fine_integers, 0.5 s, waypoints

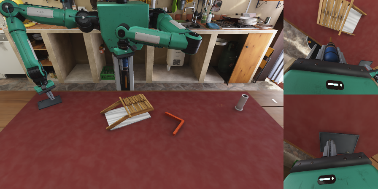R 230 -563 45, -4 11 -99, 54 -84 -11, 2. L 358 -50 285, 0 0 -100, 29 -96 0, 36. Base. Camera 1194 -165 700, -77 21 -60, 25 97 1
23038,-56335,4490,-29036,-8504,115,155,35835,-4960,28502,31046,4552,-81,3634,0,0,0

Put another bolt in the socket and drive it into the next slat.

25987,-44692,6518,-23070,-12341,-1326,4,30884,-11979,30238,31024,4541,-94,2627,0,3,2
